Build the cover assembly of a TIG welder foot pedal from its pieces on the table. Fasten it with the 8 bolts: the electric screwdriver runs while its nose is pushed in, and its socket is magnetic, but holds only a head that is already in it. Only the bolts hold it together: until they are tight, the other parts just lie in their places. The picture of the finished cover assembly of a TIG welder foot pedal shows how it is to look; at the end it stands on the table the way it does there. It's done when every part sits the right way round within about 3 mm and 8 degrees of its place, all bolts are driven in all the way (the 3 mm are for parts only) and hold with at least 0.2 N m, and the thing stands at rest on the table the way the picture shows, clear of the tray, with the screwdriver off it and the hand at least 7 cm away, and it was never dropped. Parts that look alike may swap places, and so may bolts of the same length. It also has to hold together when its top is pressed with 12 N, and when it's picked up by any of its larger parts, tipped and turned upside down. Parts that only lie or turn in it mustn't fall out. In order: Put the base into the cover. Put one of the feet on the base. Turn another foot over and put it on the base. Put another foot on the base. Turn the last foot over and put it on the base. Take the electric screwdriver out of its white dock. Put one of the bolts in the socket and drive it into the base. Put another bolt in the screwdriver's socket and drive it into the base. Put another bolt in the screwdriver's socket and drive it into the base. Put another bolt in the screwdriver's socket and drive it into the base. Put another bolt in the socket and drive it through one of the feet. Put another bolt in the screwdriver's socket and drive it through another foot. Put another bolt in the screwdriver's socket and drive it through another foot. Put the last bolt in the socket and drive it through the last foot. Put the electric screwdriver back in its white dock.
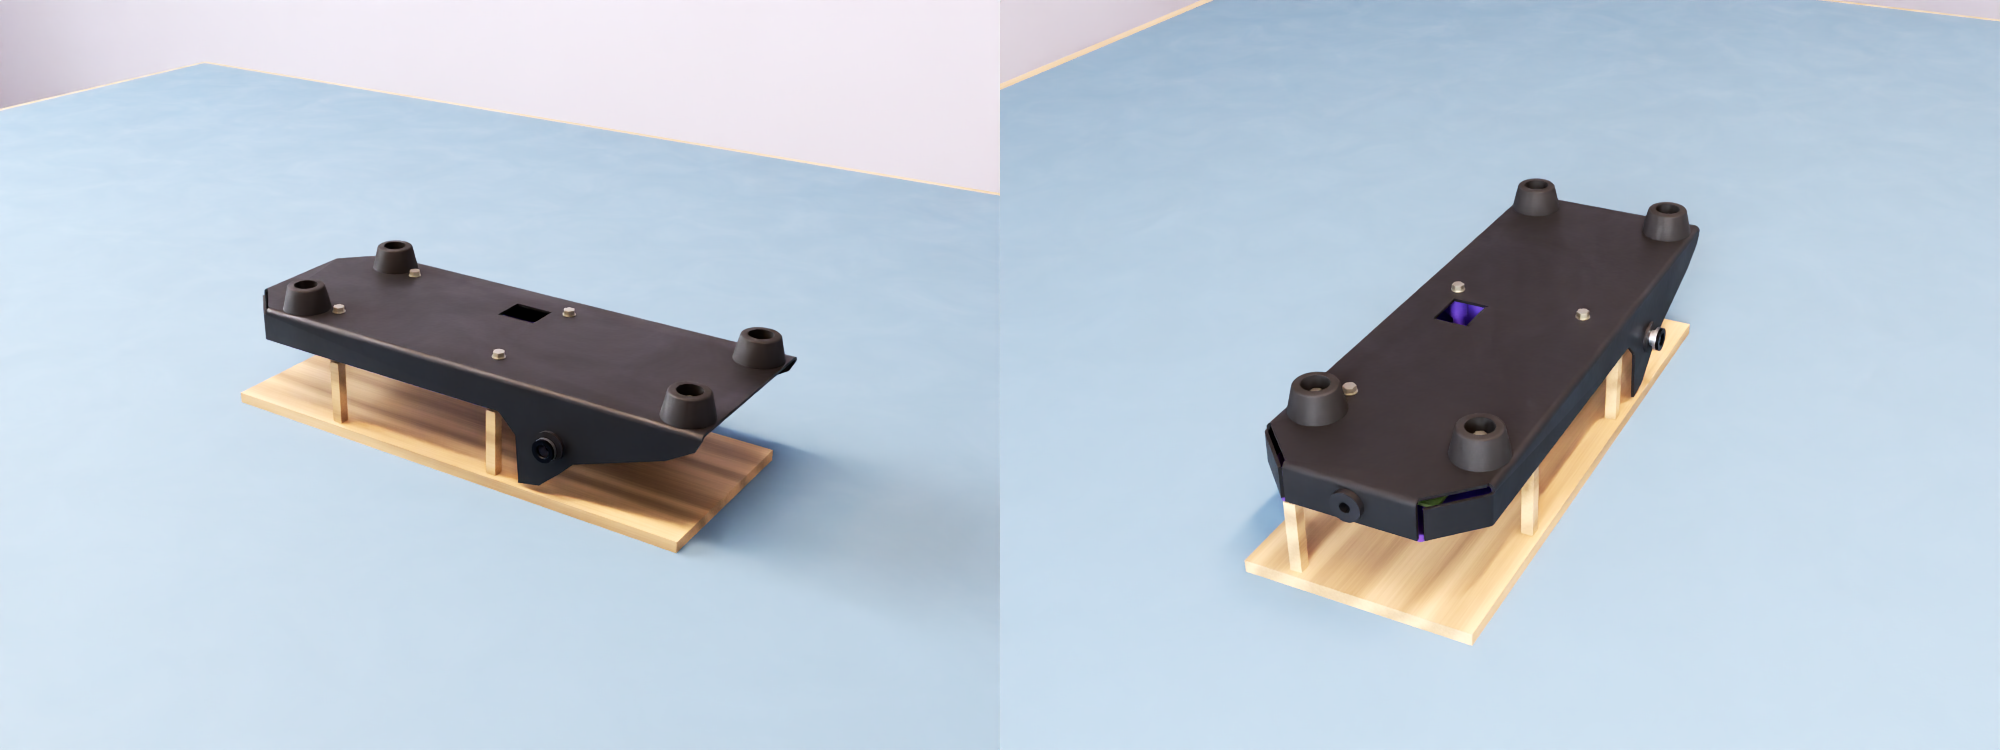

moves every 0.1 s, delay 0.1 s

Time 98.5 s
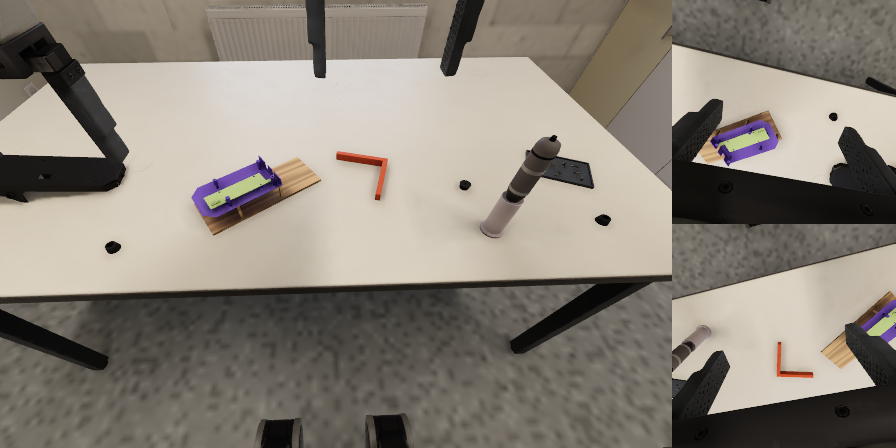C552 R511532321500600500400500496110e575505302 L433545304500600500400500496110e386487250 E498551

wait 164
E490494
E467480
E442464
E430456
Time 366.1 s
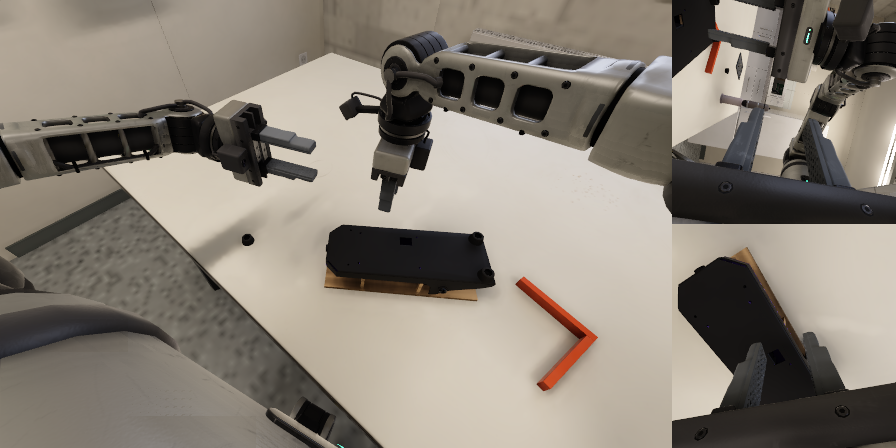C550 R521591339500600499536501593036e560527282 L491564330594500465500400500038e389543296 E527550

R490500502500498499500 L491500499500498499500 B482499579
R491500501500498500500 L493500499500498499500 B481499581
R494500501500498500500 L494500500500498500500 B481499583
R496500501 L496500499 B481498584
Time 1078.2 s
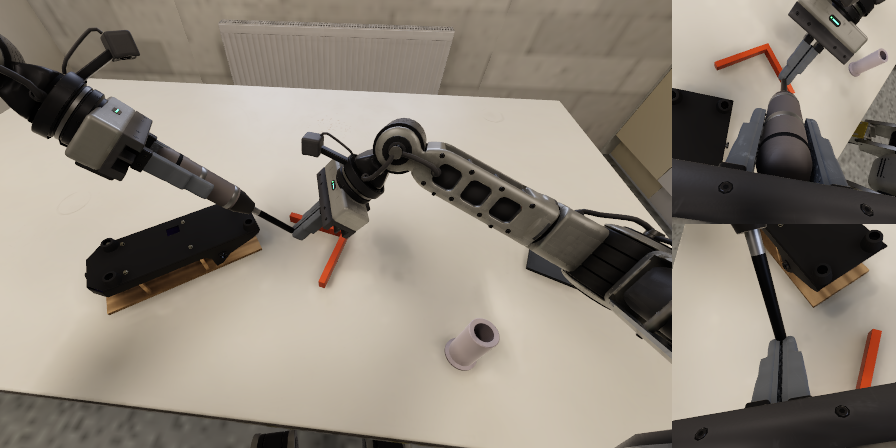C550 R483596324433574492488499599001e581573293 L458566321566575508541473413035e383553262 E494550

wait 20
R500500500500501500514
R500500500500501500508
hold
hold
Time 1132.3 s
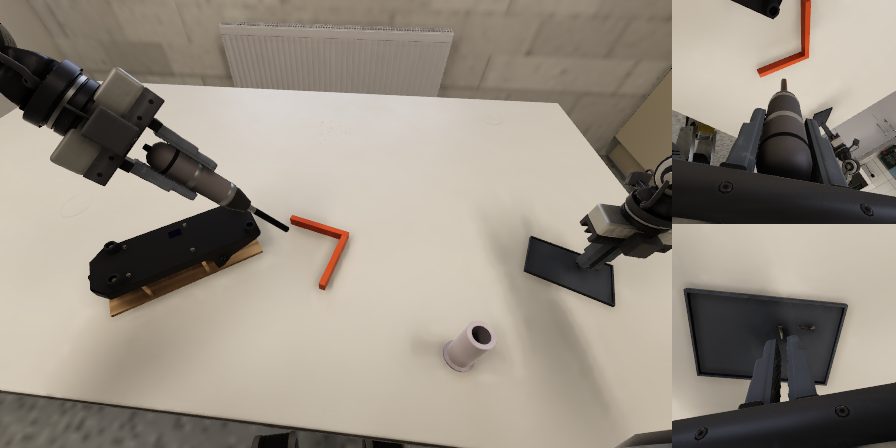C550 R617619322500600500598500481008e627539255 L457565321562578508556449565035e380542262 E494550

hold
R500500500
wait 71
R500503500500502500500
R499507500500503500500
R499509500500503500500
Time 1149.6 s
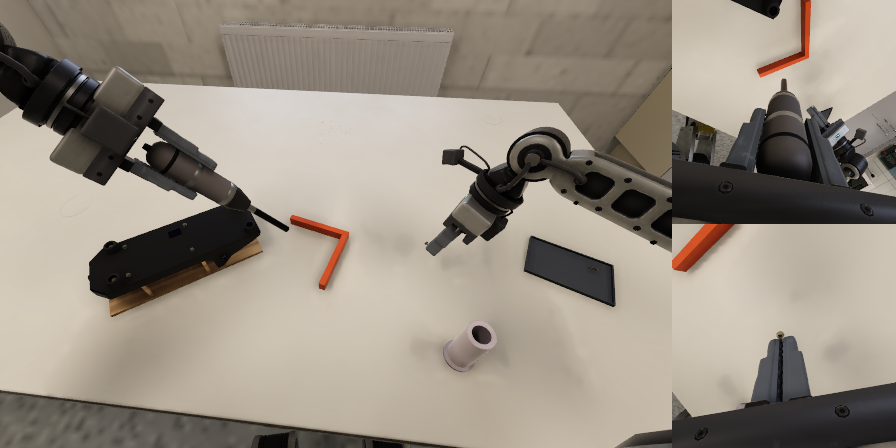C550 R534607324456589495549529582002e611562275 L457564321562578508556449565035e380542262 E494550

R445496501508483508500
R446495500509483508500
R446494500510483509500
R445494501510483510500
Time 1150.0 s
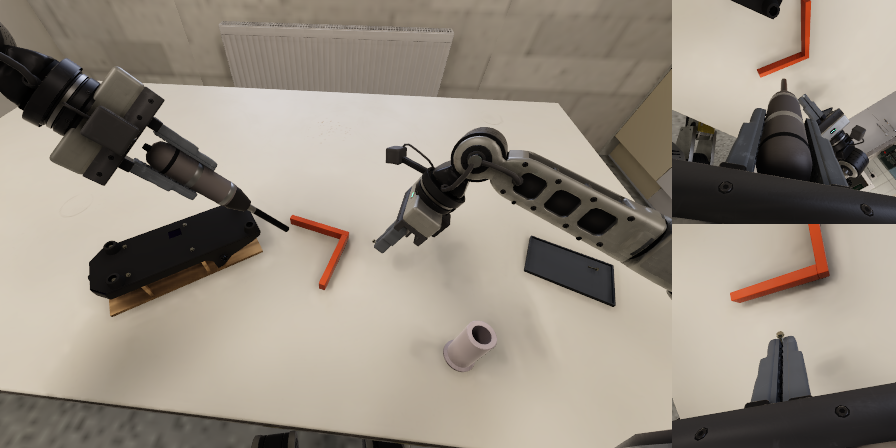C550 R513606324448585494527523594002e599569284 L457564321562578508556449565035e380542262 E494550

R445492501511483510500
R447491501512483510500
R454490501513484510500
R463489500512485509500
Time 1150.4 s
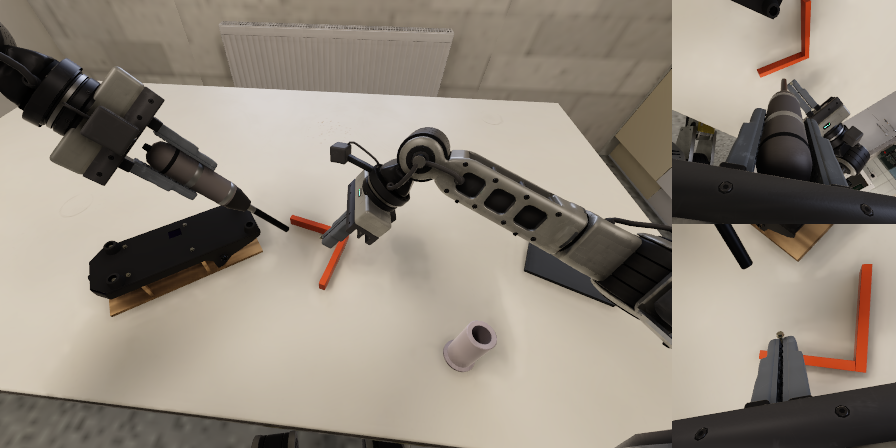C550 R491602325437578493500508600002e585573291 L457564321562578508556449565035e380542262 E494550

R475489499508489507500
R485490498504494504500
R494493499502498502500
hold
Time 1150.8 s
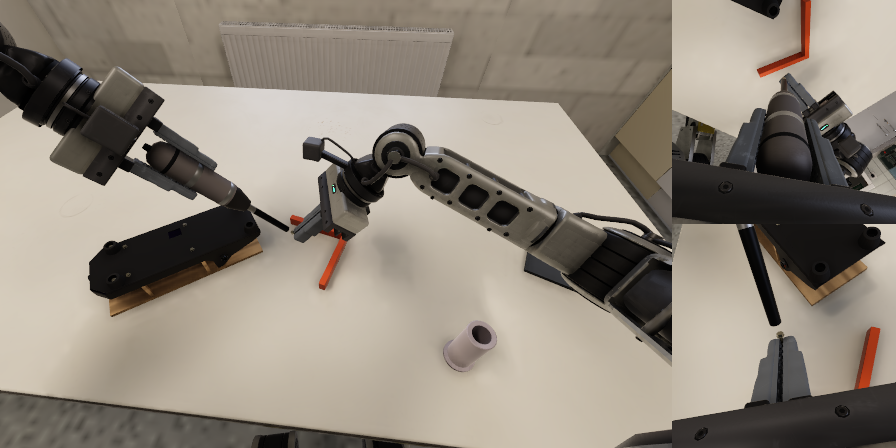C550 R483598324433574493488499599002e581574293 L457564321562578508556449565035e380542262 E494550

R501499500
hold
hold
hold
R500500500
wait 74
L501500500503504500500
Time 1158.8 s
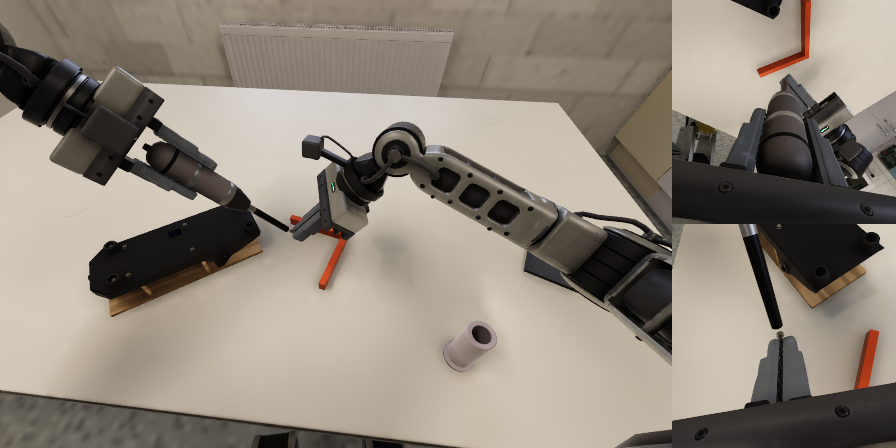C550 R483598324433574493488499599002e581574293 L457564321562578508556449565035e380542262 E494550

L503502500508510500500
L503502500511514501500
L502501500513515501500
L501500500513515501500
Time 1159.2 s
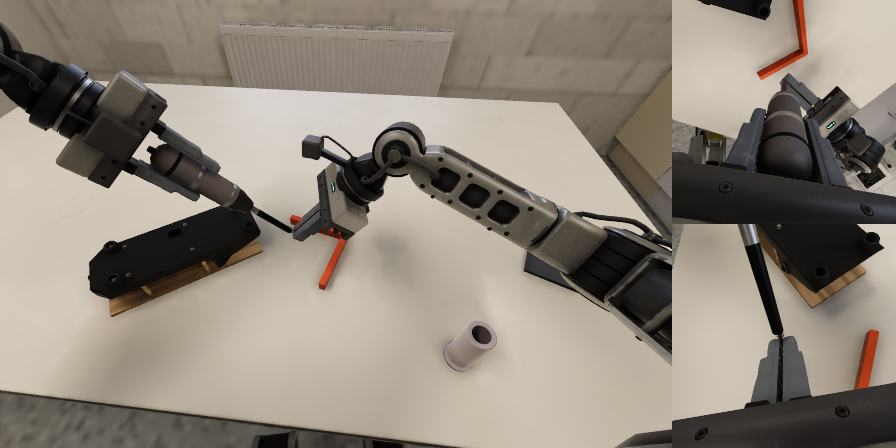C550 R483598324433574493489499599002e581574293 L458565321562578508566443549035e380543262 E494550

L500501500512515501500
L501501500512516501500
L502501500513516501500
L502500499513515501500
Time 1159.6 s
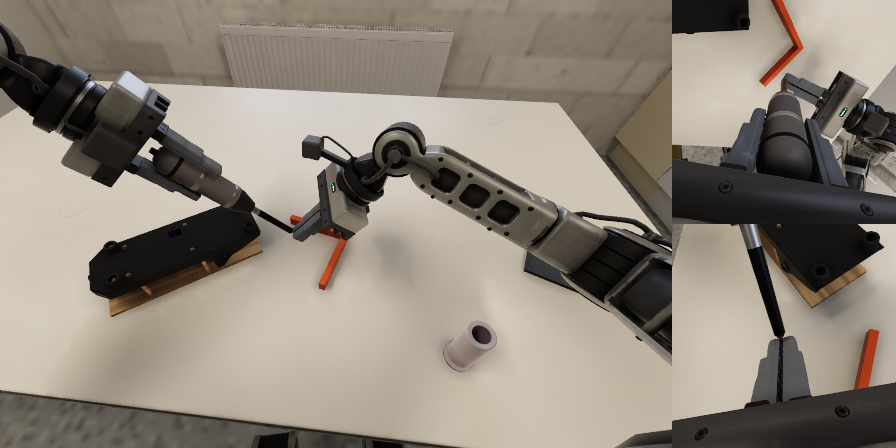C550 R484598324433574493489499599002e581574293 L458566321563578509576437518035e380544262 E494550

L501500498512515501500
L501500498512515501500
L500500498512516501500
L500501499512516501500
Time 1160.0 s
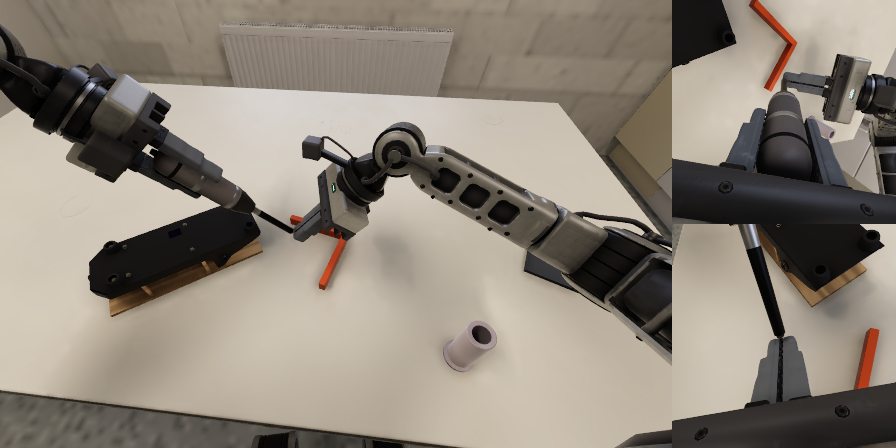C550 R484598324433574493488499599002e581574293 L458566320562578509578439488035e380545262 E494550

L500502499512515501500
L500501500511515501500
L500501500511516501500
L500501501512516501500
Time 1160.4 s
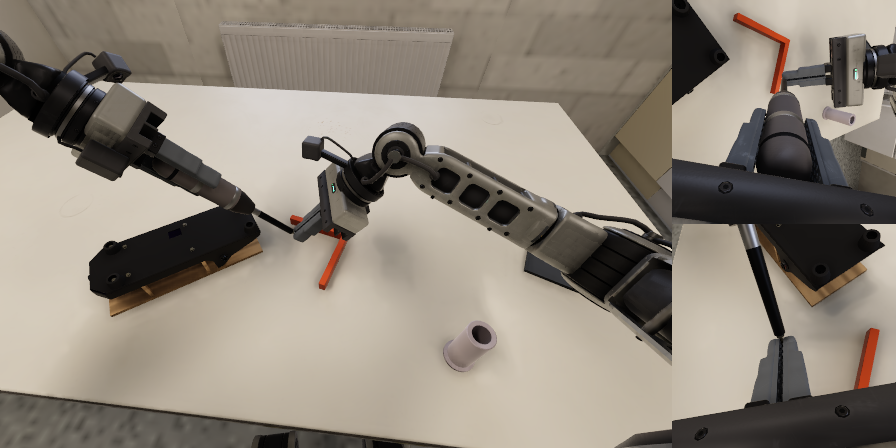C550 R484598324433574493488499599002e581574293 L458566321563577509574443464035e381546262 E494550

L501500500512515501500
L501500500512515502500
L501500499512516502500
L500500499512516501500
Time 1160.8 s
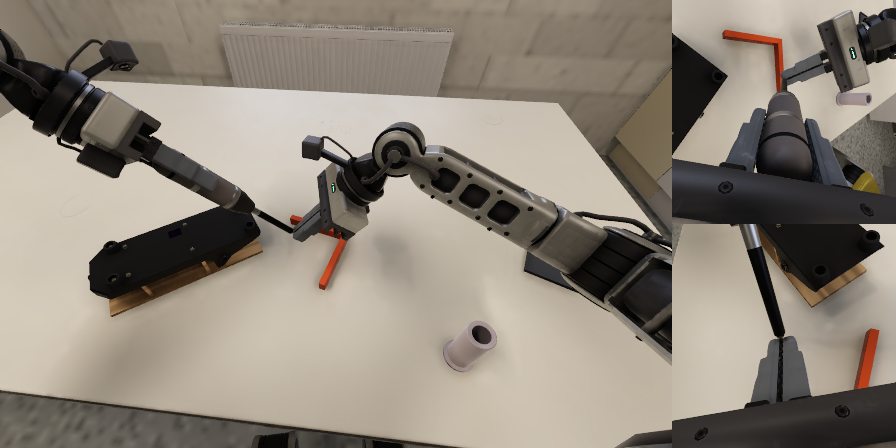C550 R483598324433574493488499599002e581574293 L458566321563577509564454439035e381547262 E494550

L500500499512515501500
L501500499512515501500
L501501500512516501500
L501500500509512501500
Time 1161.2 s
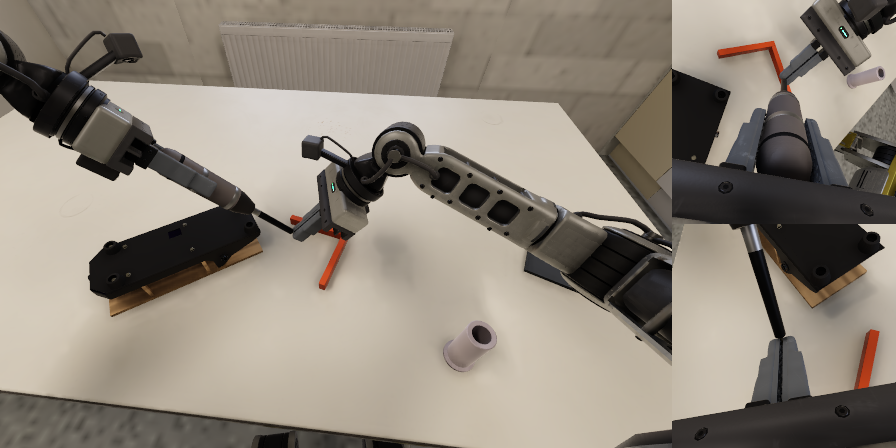C550 R483598324433574493488499599001e581574293 L458567321564576509546471416035e381548262 E494550

L500500499
hold
hold
hold
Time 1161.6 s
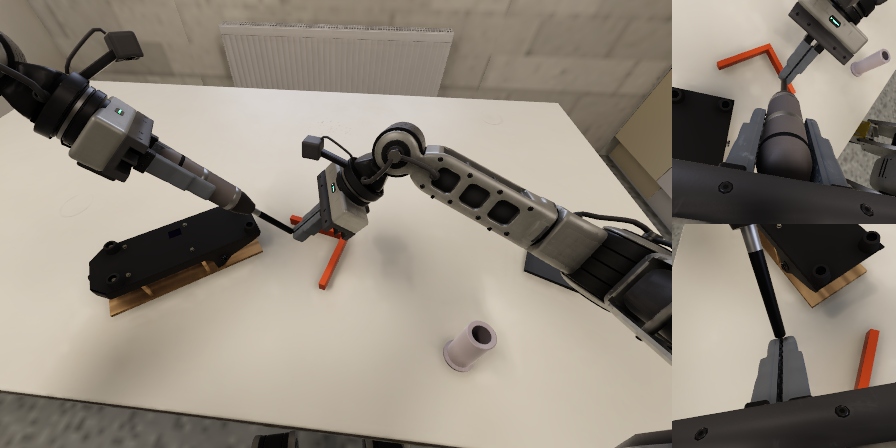C550 R483598324433574493488499599002e581574293 L458567321564576509543474413035e381548262 E494550

Le506513504
hold
hold
L501500500500501500500
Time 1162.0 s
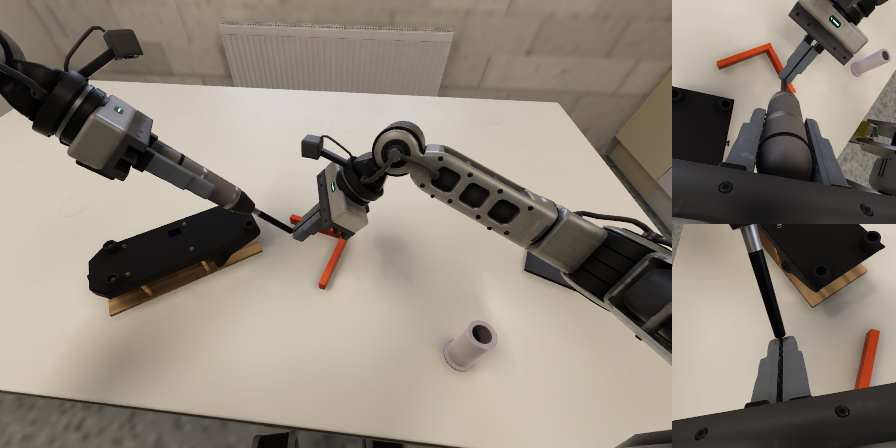C550 R483597324433574493488499599002e581573293 L458566321564576509543474414035e382551262 E494550

hold
hold
L500500499
hold
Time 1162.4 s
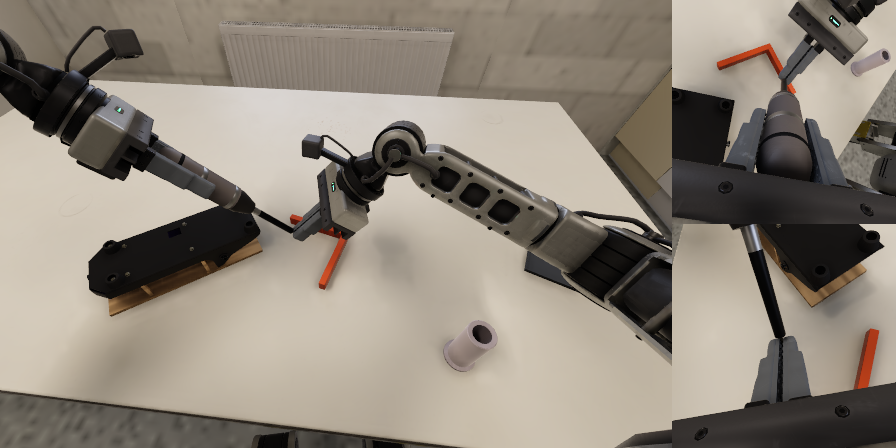C550 R483598324433574493488499599002e581573293 L458566321564576509543474413035e382551262 E494550

hold
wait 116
R500500500500500500514
R500500500500500500508
hold
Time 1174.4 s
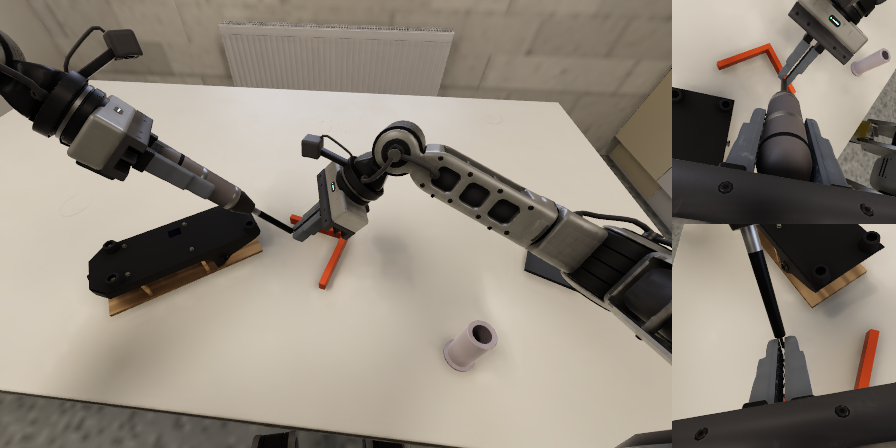C550 R483597324433574493488499599016e581573293 L458567320564577508542474413035e383551262 E494550

hold
hold
hold
hold
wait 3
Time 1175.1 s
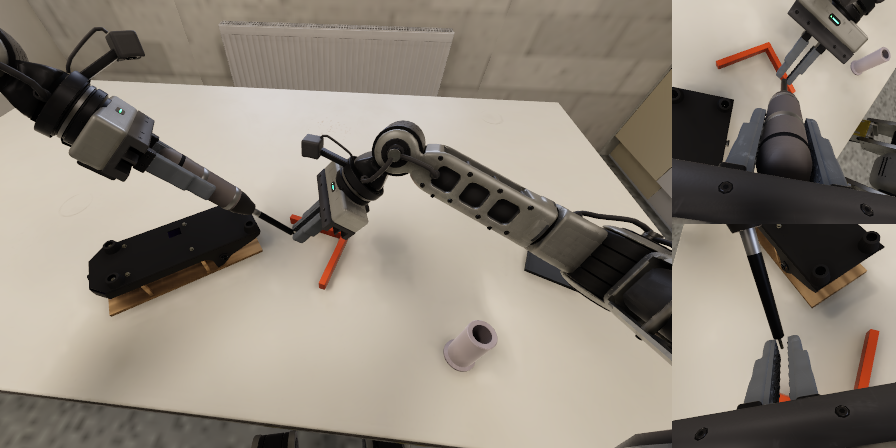C550 R483598324433574493488499599009e581573293 L458567321564577508542474413035e383551263 E494550

hold
hold
hold
hold
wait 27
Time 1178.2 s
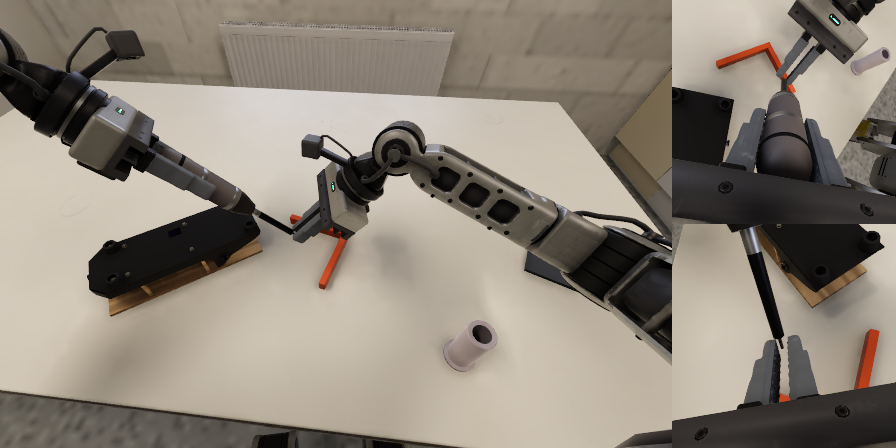C550 R483598324433574493488499599009e581573293 L458567321564577508542474413035e383551262 E494550

hold
hold
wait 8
Re503494504
R499500500e508484508
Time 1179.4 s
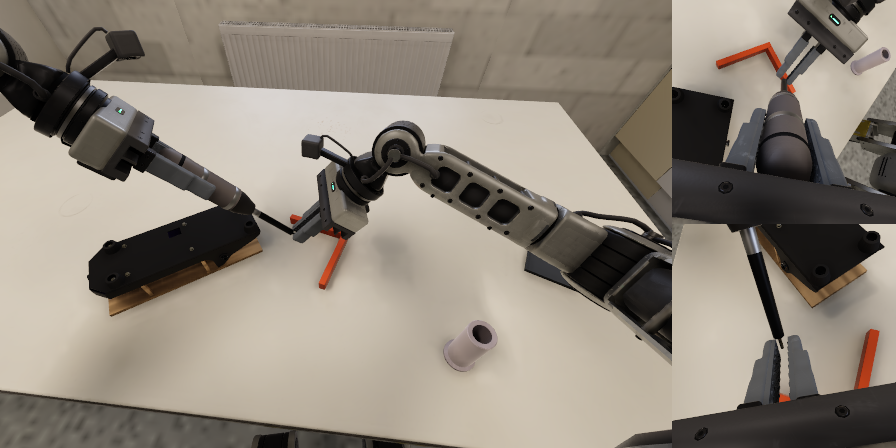C550 R483598324433574493488499599009e581573293 L458567321564577508542474413035e383551263 E494550

Re510477511
Re510474512
Re509474511 L500499500
Re508473510
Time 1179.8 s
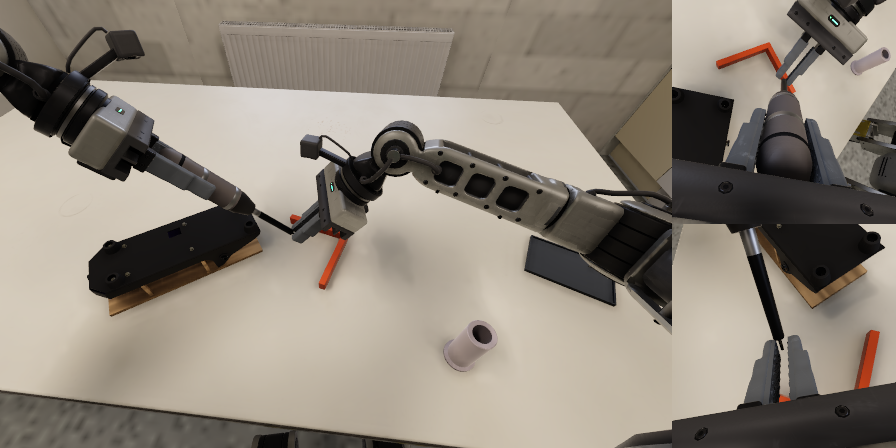C550 R483597324433574493488499599009e585562298 L458567321564577508542474413035e383551263 E494550

Re506473510
Re504474509
Re502479507
hold
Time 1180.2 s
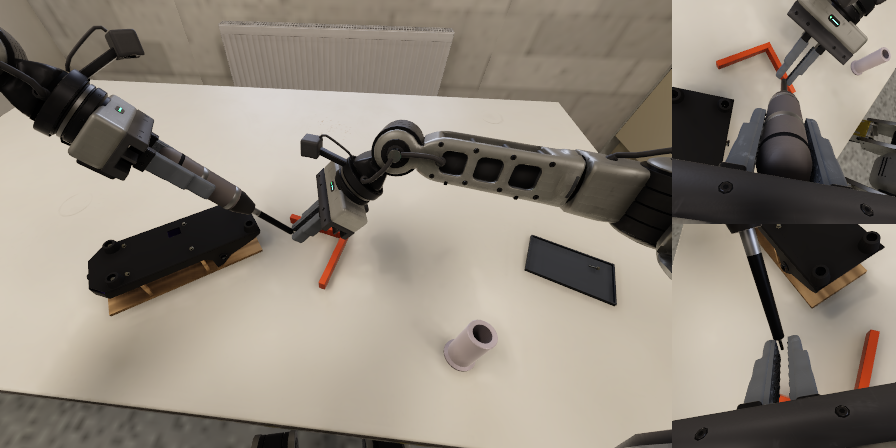C550 R483597324433574493488499599009e587551302 L458566321564577508542474413035e383551263 E494550

R501500500
hold
hold
hold
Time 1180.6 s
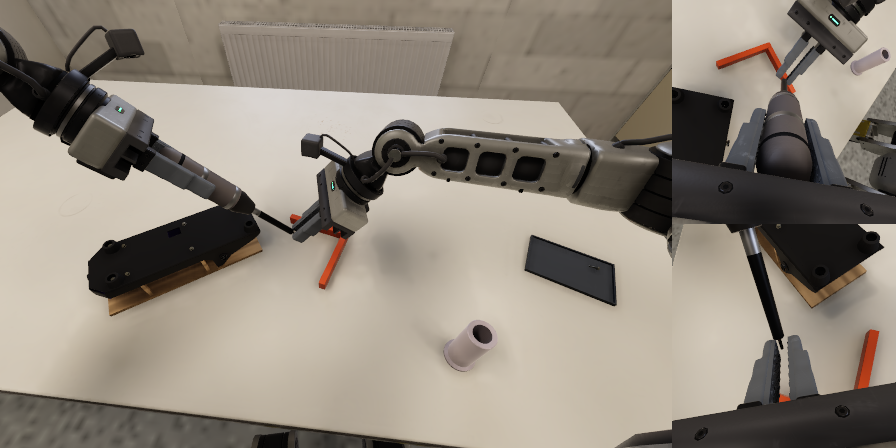C550 R483597324433574493488499599009e587551302 L458566321564577508542474413035e383551263 E494550

hold
hold
hold
hold
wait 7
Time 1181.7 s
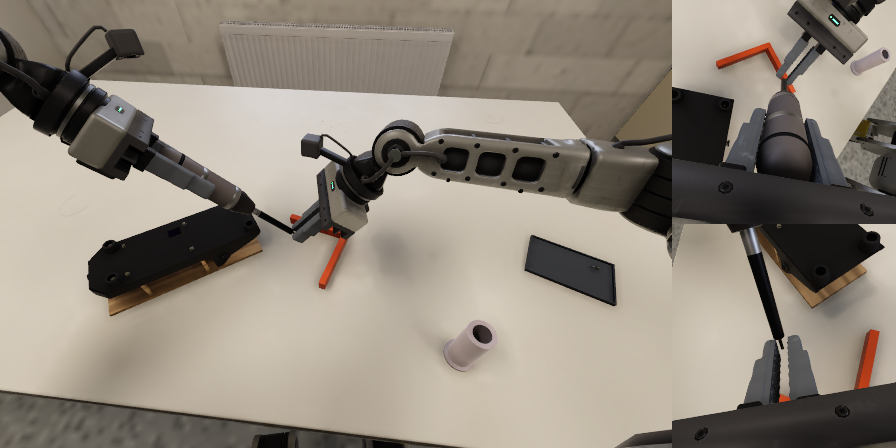C550 R483597324433574493488499599009e587551302 L458566321564577508542474413035e383551263 E494550

hold
hold
hold
hold
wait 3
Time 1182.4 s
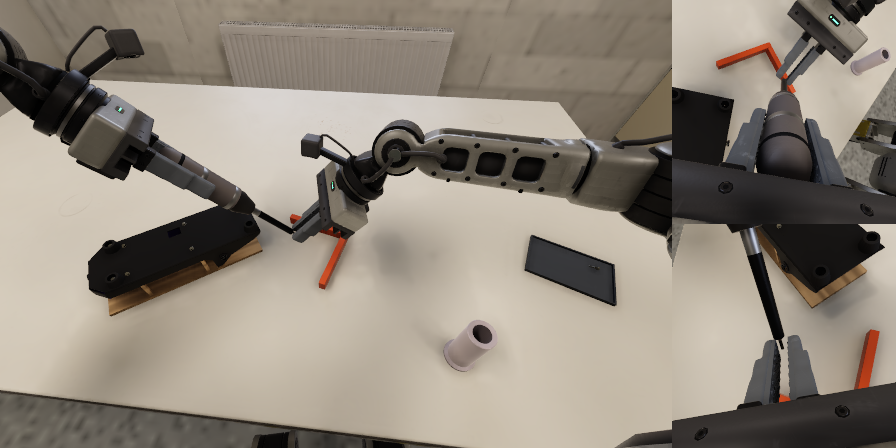C550 R483597324433574493488499599009e587551302 L458566321564577508542474413035e383551263 E494550

hold
L499498500
L497495499
L494492499
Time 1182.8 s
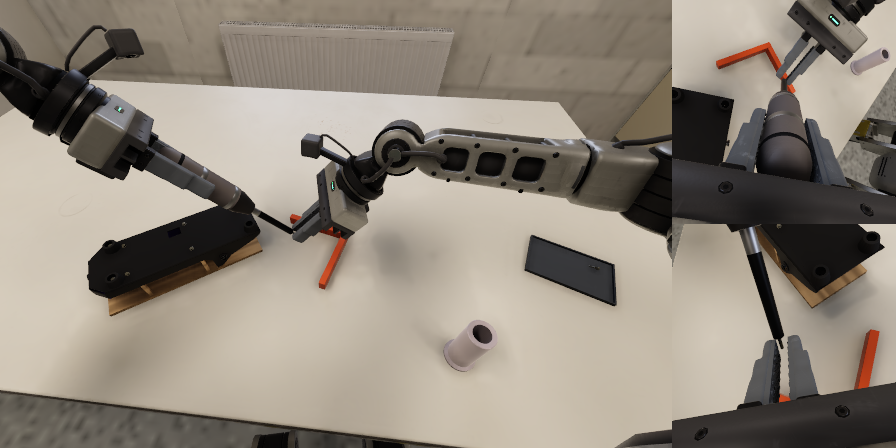C550 R483597324433574493488499599009e587551302 L457566320564577508542474413035e382551262 E494550

R500499499 L491489499
R497500500500502501500 L490485499500500500500
R489501502501505504500 L490482500500500503500
R480503503501509508500 L490479505499500507500
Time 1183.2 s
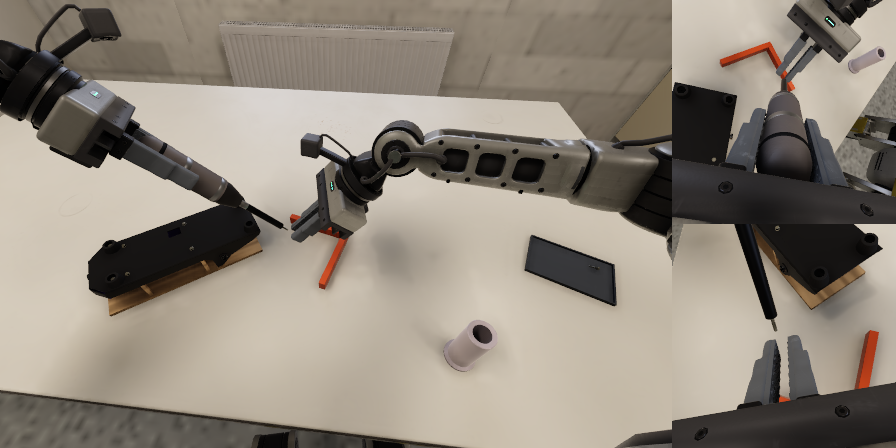C550 R480598325430571497493498600009e587552302 L453559320561579508543475413035e381548262 E494550

R474504504501514513500 L490476516498500512500
R471504505501517516500 L490476526498500516500
R472502504501516516500 L491481533499500518500
R476501503501513514500 L493488537499500519500e527467535
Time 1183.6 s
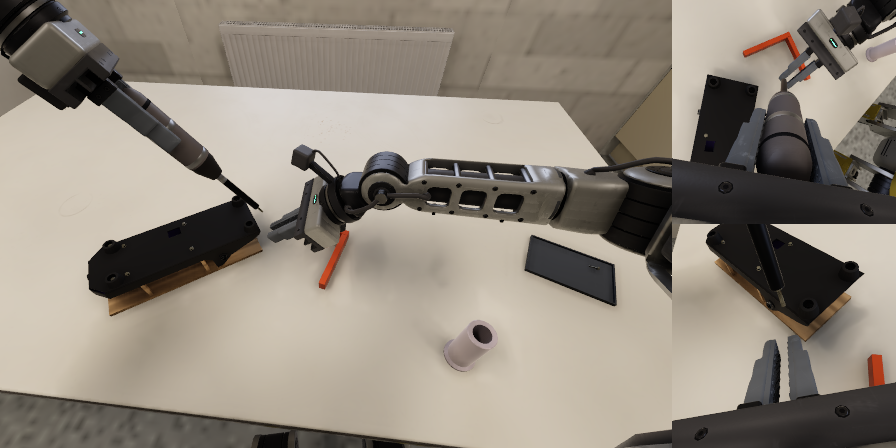C550 R470599326419557513514498599009e583560300 L449551330544590505547482414035e389539276 E494550

R481501503501509510500e490523492 L495496539498500519500e528463530
R488501503500505506500 L497502538498500519500e530463526
R494500501500503503500 L500510534499500519500e532469523
L503516528499500518500
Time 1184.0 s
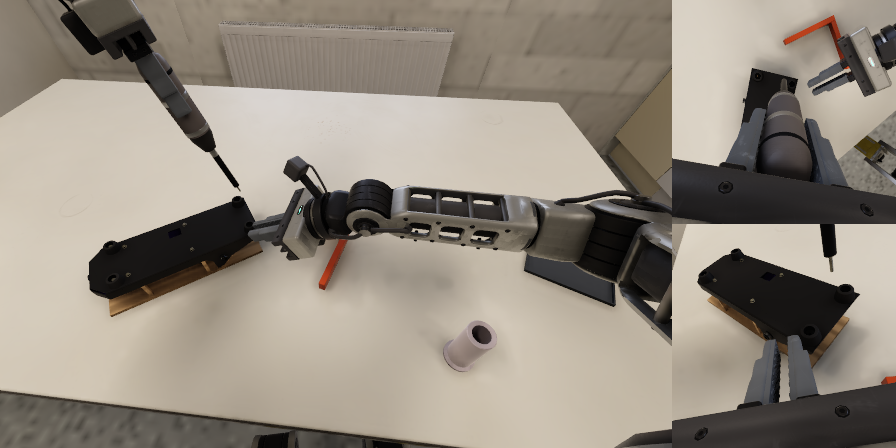C550 R464600328415548521523499597009e580567298 L448552345517598502550493414035e402524288 E494550

R500500500 L505519519499500514500
L506518511500500509500
L503517504
L501512501500500501500
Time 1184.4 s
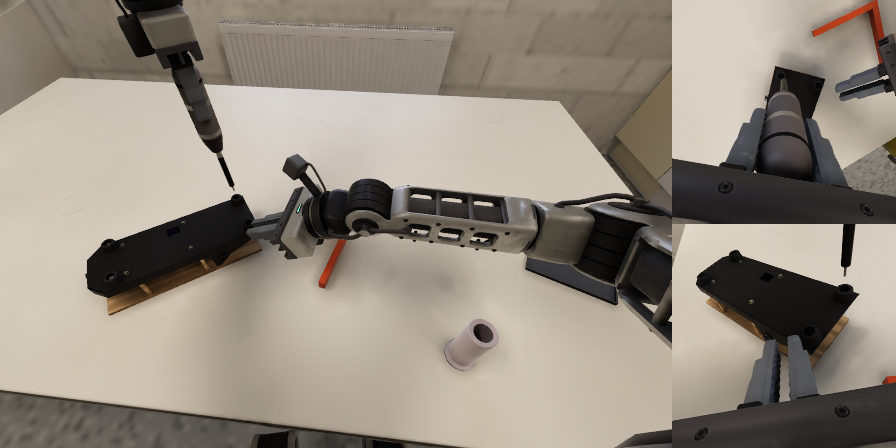C550 R464599327415548521524500597009e580567298 L450560351503600501551500414035e410523292 E494550

L500505500
hold
hold
hold
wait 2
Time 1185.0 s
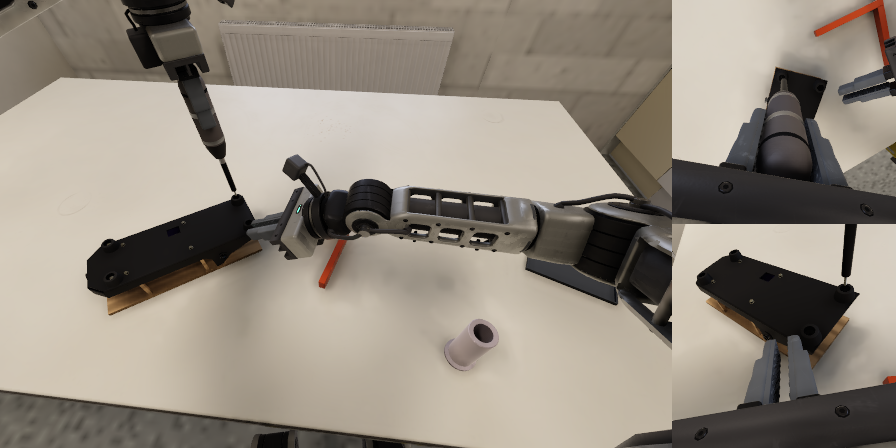C550 R464599327415548521524500597009e580567298 L450561351503600501551499414035e410524292 E494550

L500499500500500501500
hold
hold
hold
hold
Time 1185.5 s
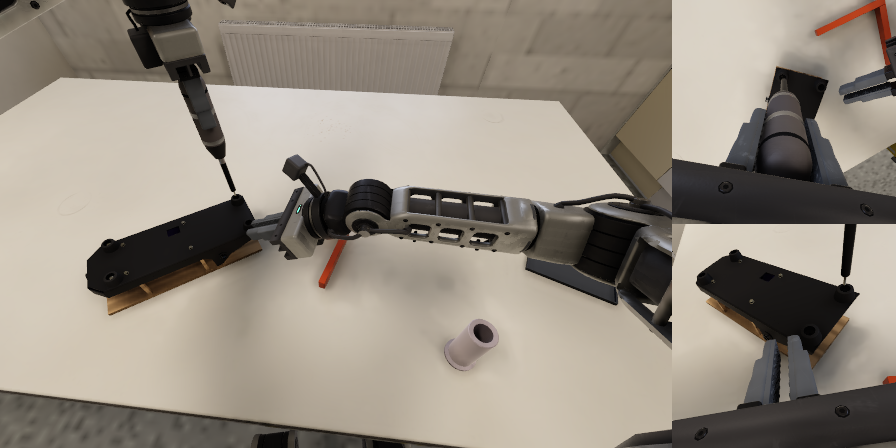C550 R464599327415548521524500597009e580567298 L450561351502600501551500414035e410524293 E494550

hold
hold
hold
hold
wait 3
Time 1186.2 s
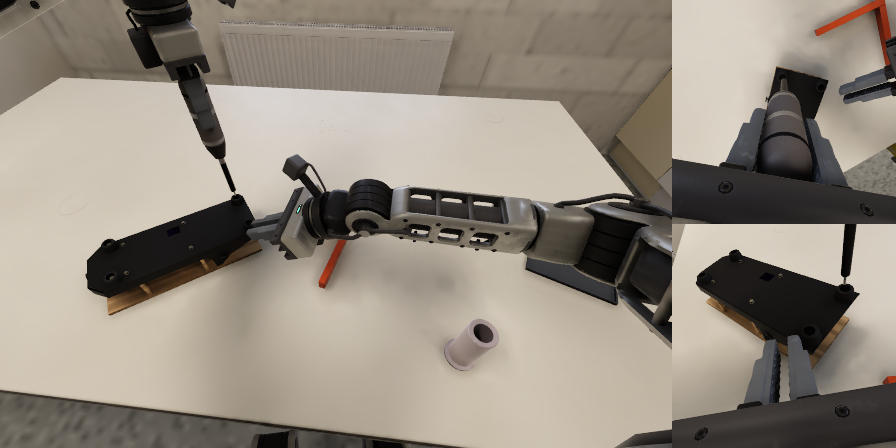C550 R464599327415548521524500597009e580567298 L450561351502600501551500414035e410524293 E494550

hold
hold
hold
hold
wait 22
